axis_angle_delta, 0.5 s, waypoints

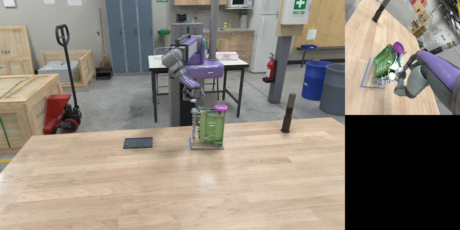R 613 -93 226, 16 -3 -99, 51 86 6, 10, tips 17 25 105, 17 69 106, 7 32 70, -8 29 64, -17 30 57. Base. Camera 1687 -308 659, -90 10 -42, 11 99 -1

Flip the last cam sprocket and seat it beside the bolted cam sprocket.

position: 0.0 0.1 -1.5; gripper: 0.0; thumb: 0.0 0.6 -0.3; index: 0.1 -0.8 -0.4; middle: 0.0 0.0 0.0; ring: -0.1 0.0 -0.1; little: 0.0 0.0 0.1
